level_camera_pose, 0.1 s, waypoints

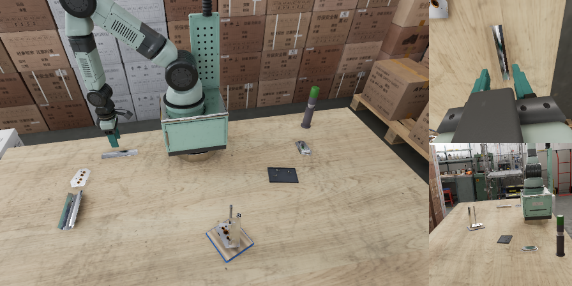R -433 718 861, 0 100 0, -15 0 99, 46. Camera 800, -1 65 76, 100 1 0
R392679465500600500485500599046

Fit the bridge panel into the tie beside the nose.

R392693465500600501485499599056
